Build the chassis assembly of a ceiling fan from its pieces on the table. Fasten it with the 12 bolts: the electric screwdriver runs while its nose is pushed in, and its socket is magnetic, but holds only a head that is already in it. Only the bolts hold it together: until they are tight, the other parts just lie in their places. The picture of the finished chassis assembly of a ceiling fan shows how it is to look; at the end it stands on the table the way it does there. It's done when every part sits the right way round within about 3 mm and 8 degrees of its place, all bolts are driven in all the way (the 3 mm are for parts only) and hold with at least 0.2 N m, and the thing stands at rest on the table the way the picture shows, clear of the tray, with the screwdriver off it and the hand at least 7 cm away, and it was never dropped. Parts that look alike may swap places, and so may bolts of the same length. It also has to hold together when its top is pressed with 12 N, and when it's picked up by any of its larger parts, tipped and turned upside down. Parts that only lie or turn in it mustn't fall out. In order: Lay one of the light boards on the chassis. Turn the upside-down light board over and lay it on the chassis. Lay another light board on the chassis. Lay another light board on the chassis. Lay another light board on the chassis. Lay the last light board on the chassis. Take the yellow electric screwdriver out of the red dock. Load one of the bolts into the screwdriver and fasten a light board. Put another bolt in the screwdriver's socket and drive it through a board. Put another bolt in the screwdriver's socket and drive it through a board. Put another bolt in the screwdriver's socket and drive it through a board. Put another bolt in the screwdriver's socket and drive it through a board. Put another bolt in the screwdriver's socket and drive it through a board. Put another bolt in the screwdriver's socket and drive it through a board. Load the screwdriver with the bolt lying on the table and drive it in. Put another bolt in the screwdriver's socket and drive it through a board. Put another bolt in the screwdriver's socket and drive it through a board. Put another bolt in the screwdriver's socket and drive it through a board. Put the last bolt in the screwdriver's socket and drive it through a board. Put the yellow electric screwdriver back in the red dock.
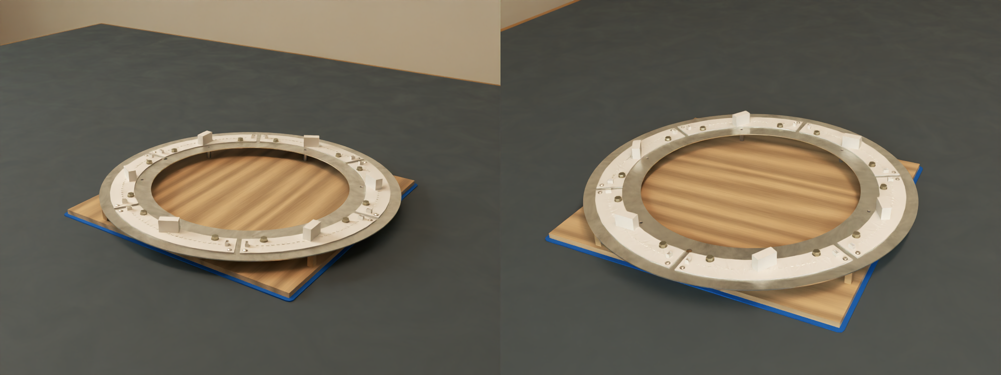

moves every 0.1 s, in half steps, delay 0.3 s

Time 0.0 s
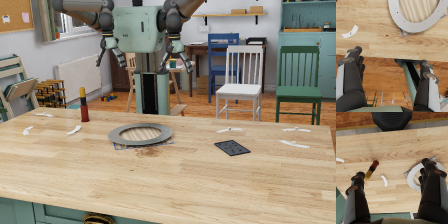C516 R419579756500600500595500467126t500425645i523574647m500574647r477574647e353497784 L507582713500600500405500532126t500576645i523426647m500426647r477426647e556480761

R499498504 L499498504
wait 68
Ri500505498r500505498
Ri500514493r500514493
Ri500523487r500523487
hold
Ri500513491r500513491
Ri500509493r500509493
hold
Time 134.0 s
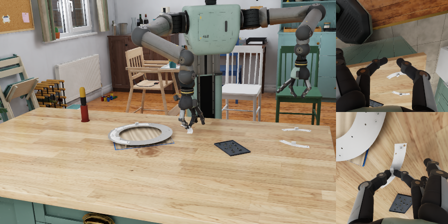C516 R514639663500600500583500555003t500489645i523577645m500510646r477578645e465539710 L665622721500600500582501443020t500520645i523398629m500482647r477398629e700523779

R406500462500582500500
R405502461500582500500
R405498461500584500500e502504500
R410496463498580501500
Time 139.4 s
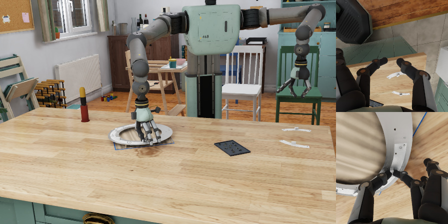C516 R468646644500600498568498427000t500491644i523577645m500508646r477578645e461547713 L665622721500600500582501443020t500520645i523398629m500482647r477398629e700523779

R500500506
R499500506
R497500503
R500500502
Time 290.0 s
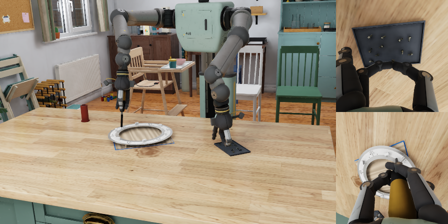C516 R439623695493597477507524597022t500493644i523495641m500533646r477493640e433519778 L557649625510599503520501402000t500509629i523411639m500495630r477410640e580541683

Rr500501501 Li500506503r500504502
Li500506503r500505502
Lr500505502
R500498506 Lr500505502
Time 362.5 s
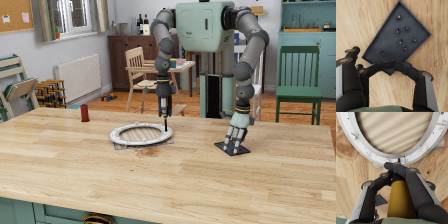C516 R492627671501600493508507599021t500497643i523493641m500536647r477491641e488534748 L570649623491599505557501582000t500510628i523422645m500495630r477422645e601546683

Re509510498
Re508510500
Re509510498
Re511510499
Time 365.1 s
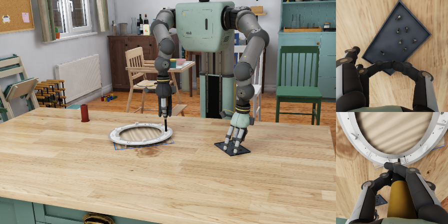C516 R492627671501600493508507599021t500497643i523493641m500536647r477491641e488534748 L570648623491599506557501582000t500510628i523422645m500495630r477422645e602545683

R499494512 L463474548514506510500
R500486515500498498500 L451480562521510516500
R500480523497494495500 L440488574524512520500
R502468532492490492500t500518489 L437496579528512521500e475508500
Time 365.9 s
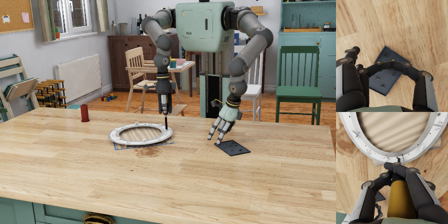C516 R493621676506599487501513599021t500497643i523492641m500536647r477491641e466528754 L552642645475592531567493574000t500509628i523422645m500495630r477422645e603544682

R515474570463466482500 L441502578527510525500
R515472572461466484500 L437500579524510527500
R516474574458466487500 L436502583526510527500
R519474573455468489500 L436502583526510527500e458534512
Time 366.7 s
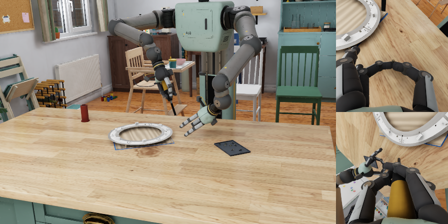C516 R500610701537578449469562572021t500497643i523492641m500536647r477491641e423535794 L526643676454561564580496560000t500509628i523422645m500495630r477422645e593555685

R511500515486492499500 L476486537504500507500
R507500506492496498500 L488492522
R504500501 L495496511502500500500
L499498506
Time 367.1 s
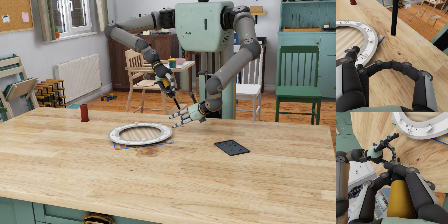C516 R503608708545565439463576554021t500497643i523492641m500536647r477491641e419541805 L516637689450550571581500558000t500509628i523422645m500495630r477422645e596559687

hold
R501498502
Lm500506497
hold
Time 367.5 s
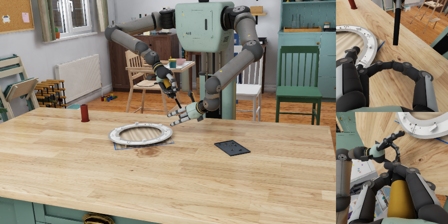C516 R504609708547563438463577552021t500497643i523492641m500536647r477491641e419542805 L515637690449548571581500558000t500509628i523422645m500495630r477422645e596559687

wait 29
Ri500501500
hold
hold
hold
hold
hold
hold
hold
hold
hold
hold
L500496506
L499488512
L498482516
L496480516498500500500
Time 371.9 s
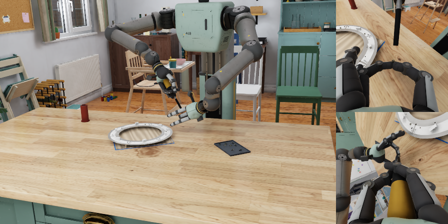C516 R504609708547563438463577552021t500497643i523493640m500536647r477491641e419542805 L515637691449548571581500558000t500509628i523422645m500496630r477422645e596560687

L494482515
L495486513
L496490509
L496490507
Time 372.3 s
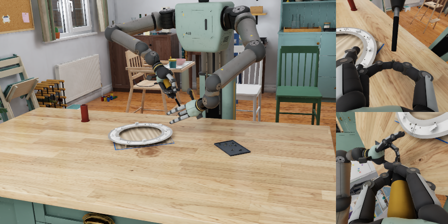C516 R504609708547563438463577552021t500497643i523493640m500536647r477491641e419542805 L514633693450549571581500558000t500509628i523422645m500496630r477422645e601560687

L496490507
L498492508
L498494508
hold
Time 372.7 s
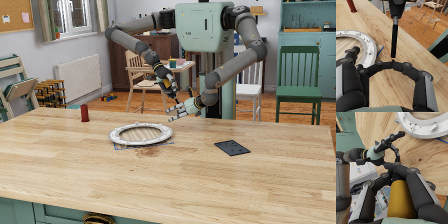C516 R504609708547563438463577552021t500497643i523493640m500536647r477491641e419542805 L513632695450549571581500558000t500509628i523422645m500496630r477422645e602560687

L499498506
L499498506
R500498502502504499500 L499498506497500497500
R498498500508514492500 L501498504488500491500
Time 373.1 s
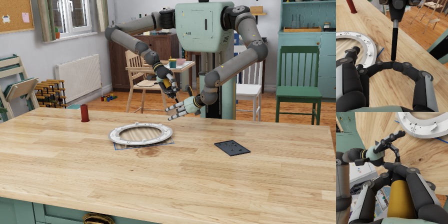C516 R504608708547563439463577552021t500497643i523493640m500536647r477491641e419542805 L512631695449549571581500558000t500509628i523422645m500496630r477422645e602560687

R498498500513522483500e502502499 L501494504477500484500
R498498500514526479500i500500501 L501492502474500481500
R496500499516526479500 L500494502475500483500
R494500499518530478500 L501496502479500486500t500496497
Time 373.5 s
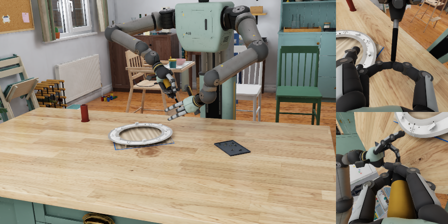C516 R503609708546564438471577557021t500497643i523493640m500536647r477491641e419542805 L512632696452556568581499558000t500509628i523422645m500495630r477422645e604558687

R494500499519532474500 L502494500484500490500
R496500499519534472500i500499499 L502496500491500494500
R494500500519536472500 Lm500506496
R493500502522538470500
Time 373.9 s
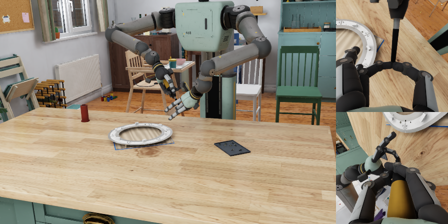C516 R502609707543564437497571570021t500497643i523493641m500536647r477491641e419544806 L512631695459572557581500558000t500509628i523422645m500495630r477422645e605555686

R493502502522538469500
R493502502522538469500
R495502503524540471500e501504496
R495502503524538471500
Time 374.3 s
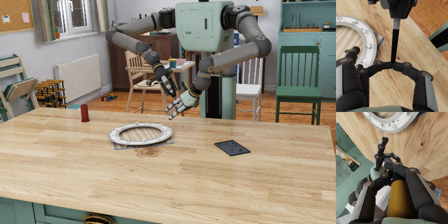C516 R501610707540565435536554576021t500497643i523492641m500536647r477491641e420547808 L513631695461574555581500558000t500509628i523422645m500495630r477422645e605554686

R497502503518532476500
R497500503510518486500
R500498502503506495500
hold
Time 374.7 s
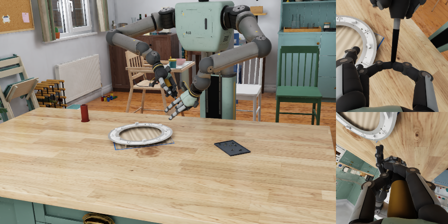C516 R499610707537567436563533570021t500497643i523492641m500536647r477491641e420549807 L513631695461574555581500558000t500509628i523422645m500495630r477422645e605554686

hold
hold
hold
hold
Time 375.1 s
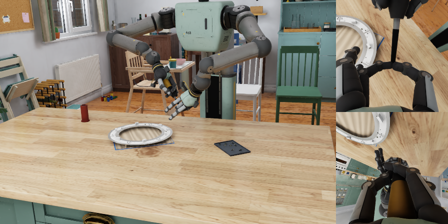C516 R499611707537567436568528568021t500497643i523492641m500536647r477491641e420549808 L513631695461573555581500558000t500509628i523422645m500495630r477422645e605554686

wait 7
Rr500500499
hold
hold
Rr500501500
Rr500501501
Lt500498499m500504498
Lt500499500m500501500
Lt500501500m500499500
hold
Lt500502500m500498500
Lt500502500
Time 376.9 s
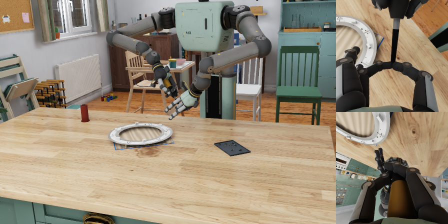C516 R499611707537567436568528568021t500497643i523492641m500536647r477491641e420549808 L513631695461573555581500558000t500509629i523422645m500495631r477422645e605554686

Lt500505500i500498499m500495500r500498499
Lt500506500i500489494m500492500r500488494
Li500483491r500483491
Lt500502500i500485492m500496500r500484490
Li500486491r500489492
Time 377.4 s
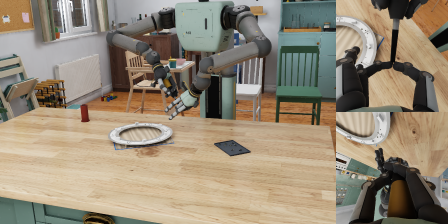C516 R499611707536567436568528568021t500497643i523492641m500536647r477491641e420549807 L513631695461573555581500558006t500514628i523420644m500490631r477419643e605554686

Li500491493
R499496504 Li500494494
R498492508 Li500496497
R495488511 Lr500496496
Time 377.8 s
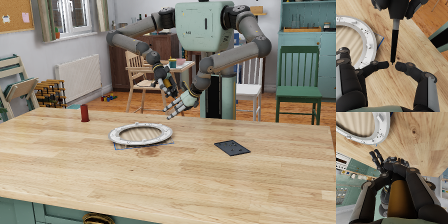C516 R499611707537567436568528568021t500497643i523492641m500536647r477491641e420549807 L513631695461574555581500558012t500516628i523403634m500486631r477405636e605554686

R492482515
R492480515
R493484513
R496490509 Lr500495496
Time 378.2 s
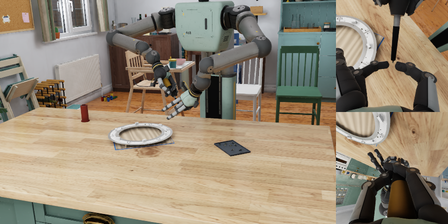C516 R498609709536567436568528568021t500497643i523492641m500536647r477491641e419548809 L513631695461574555581500558012t500516628i523398629m500486631r477404635e605554686

R499494506
hold
Lr500496496
Lr500497497
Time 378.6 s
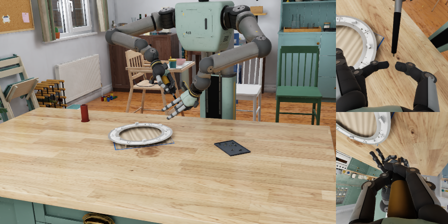C516 R497607710537567436568528568021t500497643i523492641m500536647r477491641e419547811 L513631695461574555581500558012t500516628i523398629m500486631r477402633e605554686

Lr500497497
hold
hold
hold
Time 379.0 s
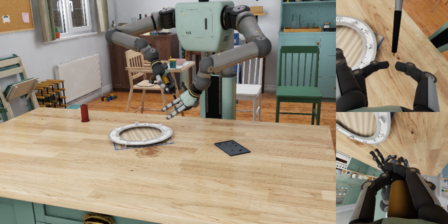C516 R497607710536567436568528568021t500497643i523492641m500536647r477491641e419547811 L513631695461574555581500558012t500516628i523398629m500486631r477401632e605554686

Lr500496496
hold
hold
hold
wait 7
